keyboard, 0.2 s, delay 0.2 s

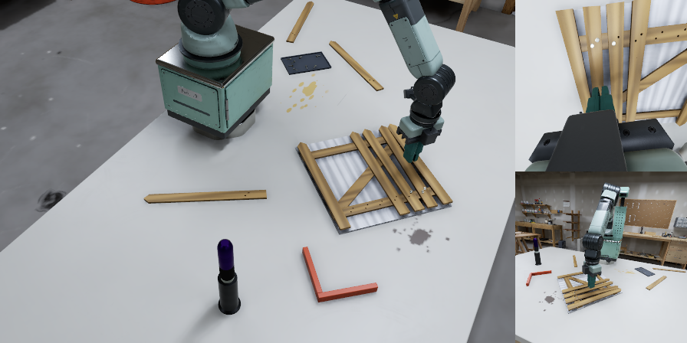R 393 886 908, -1 100 1, -93 0 -37, 5. Camera 958, 0 72 69, 100 0 0

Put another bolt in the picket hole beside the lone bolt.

> a4 f3 s32 e1
